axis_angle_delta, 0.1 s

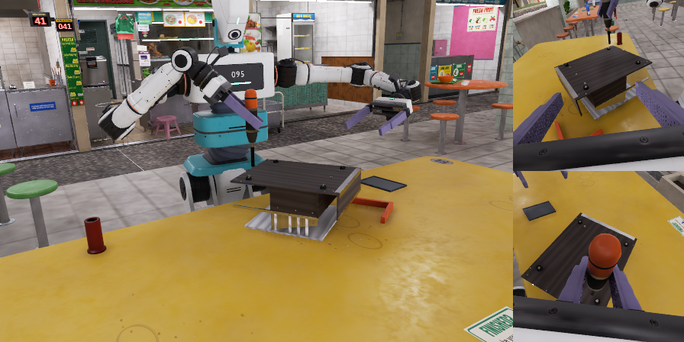R 517 -88 299, 34 65 -68, 89 -46 0, 34. L 486 301 238, 20 -91 -36, -98 -21 0, 128. Base. Camera 1559 -531 500, -88 37 -29, 40 92 -4

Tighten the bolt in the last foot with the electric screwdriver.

right position: 0.7 -0.8 0.2; rotation: 0.09 0.04 -1.00 0.5; gripper: 0.0
left position: 0.0 0.0 0.0
base: 0.0 0.0 0.0
